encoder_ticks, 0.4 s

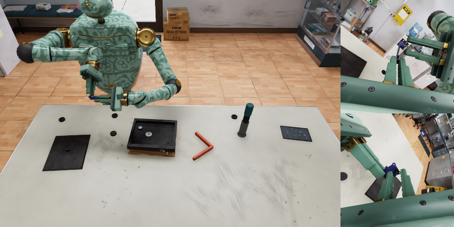R joints 116 13 -98 129 86 -128 89, 492 -5 280, 88 5 -47, 45 -37 81, 16. L joints 48 32 -37 103 -76 62 -50, 497 20 241, 0 -100 -1, -87 0 50, 6. Torso joints 245. Base. Camera 1412 388 991, -74 -1 -68, -1 100 0
3368,2199,936,3514,3026,597,3064,16,2597,2415,1629,3218,1188,2748,1485,6,245,0,0,2048

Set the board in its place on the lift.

3355,2204,934,3506,3001,608,3046,16,2597,2415,1629,3218,1189,2748,1485,5,245,0,0,2048
